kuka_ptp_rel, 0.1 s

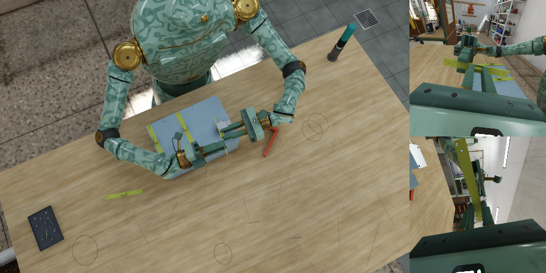R joints 67 41 -40 100 154 -50 29, 581 -75 280, 13 98 16, -16 -14 98, 17. L joints 81 22 -46 92 137 -70 -34, 549 -46 279, -13 -98 -17, -98 16 -14, 17. Torso joints 172. Base. Camera 862 -271 1384, -29 13 -95, 43 90 0

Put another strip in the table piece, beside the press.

R: GRIP(35.8)
L: GRIP(0.0)
